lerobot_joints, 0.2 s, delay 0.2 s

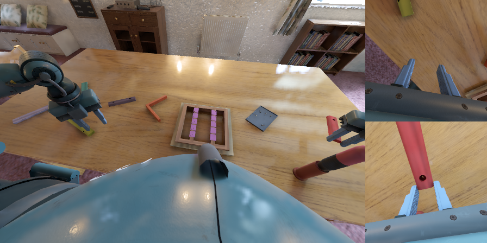R joints 58 80 -62 88 -95 87 28, 416 -513 85, 0 0 -100, -36 -93 0, 31. L joints 91 93 -92 131 -90 90 -100, 301 369 132, 0 0 -100, 66 -75 0, 46. Torso joints 327. Base. Camera 102 13 486, 59 11 -80, 18 -98 0
{"right_j1.pos": 58.3, "right_j2.pos": 79.9, "right_j3.pos": -61.8, "right_j4.pos": 88.2, "right_j5.pos": -95.1, "right_j6.pos": 86.7, "right_j7.pos": 28.3, "right_grip.pos": 28, "left_j1.pos": 91.2, "left_j2.pos": 93.0, "left_j3.pos": -91.6, "left_j4.pos": 131.3, "left_j5.pos": -90.3, "left_j6.pos": 90.0, "left_j7.pos": -100.1, "left_grip.pos": 41, "t1.pos": 326.6, "forward.pos": 0.0, "left.pos": 0.0, "turn_left.pos": 0.0}

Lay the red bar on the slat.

{"right_j1.pos": 62.1, "right_j2.pos": 70.1, "right_j3.pos": -62.4, "right_j4.pos": 93.3, "right_j5.pos": -98.7, "right_j6.pos": 91.4, "right_j7.pos": 75.7, "right_grip.pos": 0, "left_j1.pos": 90.8, "left_j2.pos": 93.1, "left_j3.pos": -92.0, "left_j4.pos": 131.3, "left_j5.pos": -90.8, "left_j6.pos": 89.4, "left_j7.pos": -100.1, "left_grip.pos": 41, "t1.pos": 330.0, "forward.pos": 0.0, "left.pos": 0.0, "turn_left.pos": 0.0}
